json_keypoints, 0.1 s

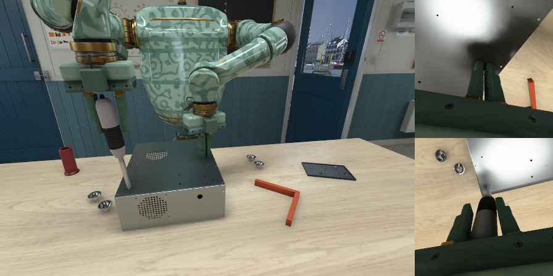R 582 -170 253, -9 0 -100, 0 100 0, 36. L 461 32 120, 0 0 -100, -32 95 0, 5. Base. Camera 981 -32 364, -93 13 -35, 14 99 -1
{"right": {"points": [592.5, -170.0, 372.1, 581.6, -198.0, 252.6, 581.4, -142.1, 252.6]}, "left": {"points": [461.0, 31.9, 239.8, 457.4, 43.1, 119.7, 465.4, 19.9, 119.8]}, "base": [0.0, 0.0, 0.000]}

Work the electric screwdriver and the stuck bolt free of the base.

{"right": {"points": [594.1, -169.8, 371.2, 583.3, -197.8, 251.7, 582.6, -142.0, 251.7]}, "left": {"points": [461.3, 32.9, 229.4, 457.8, 43.5, 109.4, 465.3, 21.6, 109.4]}}
